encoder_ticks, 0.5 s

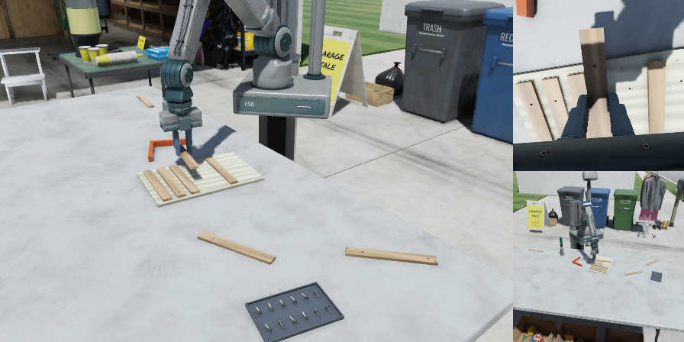R joints 29 44 10 103 -12 35 -47, 539 -190 65, 0 0 -100, -58 82 0, 22. Torso joints 514. Base. Camera 1607 221 556, -88 -16 -44, -18 98 0
2378,2544,2161,3216,1910,2445,1513,22,514,0,0,2048

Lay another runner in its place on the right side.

2314,2606,2161,3160,1895,2437,1538,0,514,0,0,2048
